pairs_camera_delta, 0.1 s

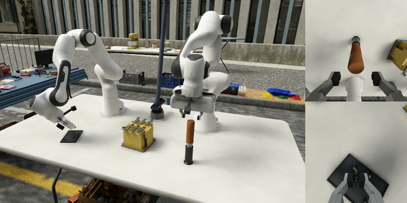R -499 154 1389, 58 55 60, 61 19 -77, 11. L 182 70 1050, 0 94 35, -93 -12 34, 60. Camera 689, 0 -94 -35

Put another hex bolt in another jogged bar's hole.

R: position x=+33 y=-18 z=-14 rotation rx=-7.0 ry=-4.4 rz=-3.9 grip=-11 | L: position x=+0 y=+0 z=+0
